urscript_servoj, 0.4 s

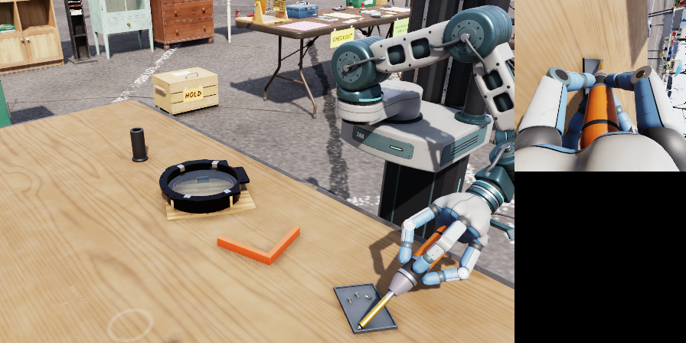R joints -2 -90 60 94 64 24 130, 491 354 845, 82 -16 -55, 14 -87 47, 28, tips 0 -24 157, 25 0 156, 0 23 157, -23 0 157. Torso joints 581. Base. Camera 1129 654 1354, -59 -67 -45, -75 66 0
servoj([-0.0425, -1.5716, 1.0507, 1.6356, 1.1129, 0.4243, 2.2613])
rq_move(211)
set_thumb([0.000, -0.024, 0.157])
set_index([0.025, 0.000, 0.156])
set_middle([0.000, 0.023, 0.157])
set_ring([-0.023, 0.000, 0.157])
set_torso([0.581])
set_base([0.000, 0.000, 0.0000])

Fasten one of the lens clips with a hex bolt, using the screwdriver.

servoj([-0.0238, -1.5846, 1.0631, 1.6220, 1.1102, 0.4135, 2.3405])
rq_move(235)
set_thumb([-0.001, -0.002, 0.145])
set_index([-0.013, 0.006, 0.129])
set_middle([-0.006, -0.021, 0.123])
set_ring([0.021, 0.006, 0.124])
set_base([0.000, 0.000, 0.0001])
